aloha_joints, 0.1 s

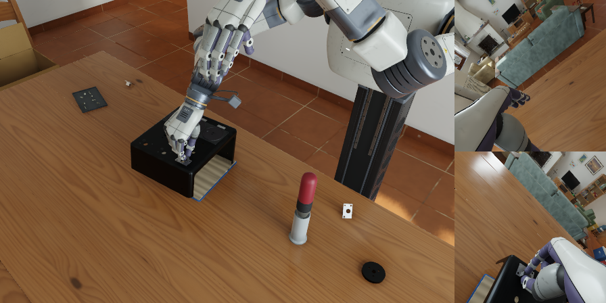R joints 43 50 -48 110 37 -73 40, 579 -247 912, 4 -6 -100, 99 11 3, 0, tips 16 38 124, 16 55 124, 7 45 63, -10 43 56, -22 42 51. L joints 98 -5 -48 64 42 -110 49, 618 -57 1278, 0 0 -100, -100 0 0, 96, tips 15 12 123, 21 -106 124, 4 -106 125, -13 -107 122, -28 -104 102. Torso joints 706. Base. Camera 1074 361 1611, -55 -51 -66, -68 74 0
[1.718, -0.093, -0.840, 1.109, 0.727, -1.922, 0.850, 1.00, 0.015, 0.012, 0.123, 0.021, -0.106, 0.124, 0.004, -0.106, 0.125, -0.013, -0.107, 0.122, -0.028, -0.104, 0.102, 0.756, 0.876, -0.838, 1.913, 0.644, -1.275, 0.697, 0.00, 0.016, 0.038, 0.124, 0.016, 0.055, 0.124, 0.007, 0.045, 0.063, -0.010, 0.043, 0.056, -0.022, 0.042, 0.051, 0.706, 0.000, 0.000, 0.000]

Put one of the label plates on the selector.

[1.718, -0.093, -0.840, 1.109, 0.727, -1.922, 0.850, 1.00, 0.015, 0.012, 0.123, 0.021, -0.106, 0.124, 0.004, -0.106, 0.125, -0.013, -0.107, 0.122, -0.028, -0.104, 0.102, 0.752, 0.875, -0.839, 1.910, 0.639, -1.270, 0.697, 0.00, 0.017, 0.046, 0.121, 0.017, 0.047, 0.121, 0.007, 0.045, 0.063, -0.010, 0.043, 0.056, -0.021, 0.041, 0.052, 0.706, 0.000, 0.000, 0.000]
